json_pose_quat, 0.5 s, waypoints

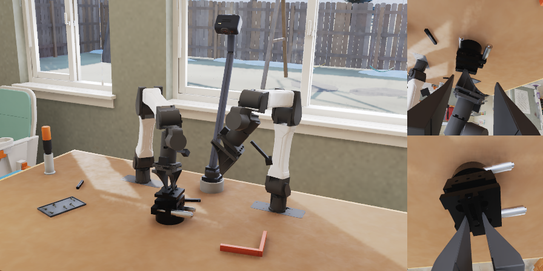R 308 -27 123, 22 3 -98, -13 99 0, 22. L 302 177 225, 8 -61 -79, 99 13 0, 64. Camera 1555 667 728, -87 -40 -28, -42 91 2
{"right": {"position": [0.308, -0.027, 0.123], "rotation": [0.109, -0.062, 0.992, 0.008], "gripper": 0.022}, "left": {"position": [0.302, 0.177, 0.225], "rotation": [0.242, 0.624, 0.712, -0.213], "gripper": 0.064}}

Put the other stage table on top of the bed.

{"right": {"position": [0.307, -0.027, 0.116], "rotation": [0.107, -0.064, 0.992, 0.006], "gripper": 0.012}, "left": {"rotation": [0.242, 0.625, 0.711, -0.212]}}
